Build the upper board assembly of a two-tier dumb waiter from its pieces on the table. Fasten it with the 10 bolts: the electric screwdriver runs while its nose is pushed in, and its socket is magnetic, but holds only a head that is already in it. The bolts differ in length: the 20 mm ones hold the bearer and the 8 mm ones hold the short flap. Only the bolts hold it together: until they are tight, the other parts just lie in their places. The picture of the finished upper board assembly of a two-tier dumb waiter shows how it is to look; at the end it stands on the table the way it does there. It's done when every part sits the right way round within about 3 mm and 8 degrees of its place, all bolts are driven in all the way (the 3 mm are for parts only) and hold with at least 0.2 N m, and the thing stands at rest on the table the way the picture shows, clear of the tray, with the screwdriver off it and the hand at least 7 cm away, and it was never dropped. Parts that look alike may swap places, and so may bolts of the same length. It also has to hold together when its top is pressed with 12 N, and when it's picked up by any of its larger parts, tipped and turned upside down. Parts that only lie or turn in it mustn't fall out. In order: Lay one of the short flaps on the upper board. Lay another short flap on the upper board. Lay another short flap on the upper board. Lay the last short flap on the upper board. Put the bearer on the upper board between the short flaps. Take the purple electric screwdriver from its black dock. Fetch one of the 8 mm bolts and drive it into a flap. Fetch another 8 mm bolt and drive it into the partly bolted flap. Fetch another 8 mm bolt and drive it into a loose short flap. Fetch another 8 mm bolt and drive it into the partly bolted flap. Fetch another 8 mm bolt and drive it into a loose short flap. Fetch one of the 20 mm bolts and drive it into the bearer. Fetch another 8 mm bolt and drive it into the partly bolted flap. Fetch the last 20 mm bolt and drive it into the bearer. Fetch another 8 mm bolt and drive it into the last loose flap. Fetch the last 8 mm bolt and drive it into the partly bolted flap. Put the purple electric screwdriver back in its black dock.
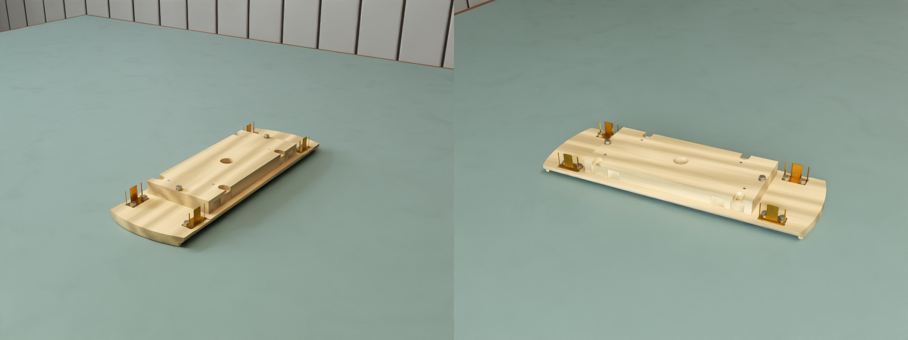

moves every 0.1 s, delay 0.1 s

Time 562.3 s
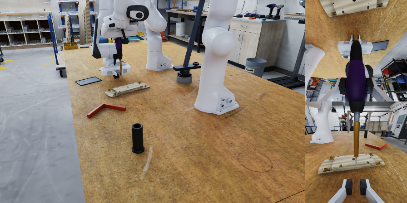C526 R442612577541511409409499459014e443490641 L446560568479588542411500455034e552464507

hold
hold
hold
hold
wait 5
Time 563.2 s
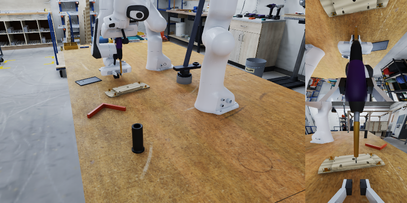C526 R442612577541511409409499459014e443490641 L446560568479588542411500455034e552464507

hold
hold
hold
hold
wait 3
